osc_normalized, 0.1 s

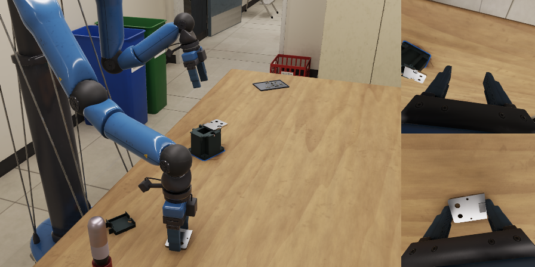R 580 -391 14, -1 0 -100, -16 99 0, 68. L 385 271 173, 26 0 -96, 0 100 0, 66. Base. Camera 942 -1146 737, -33 83 -46, 93 36 -2

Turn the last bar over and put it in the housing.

[0.002, -0.001, 0.018, 0.000, 0.000, 0.000, -0.24, -0.003, -0.019, -0.002, -0.028, -0.001, 0.000, -0.40, 0.000, 0.000, 0.000]
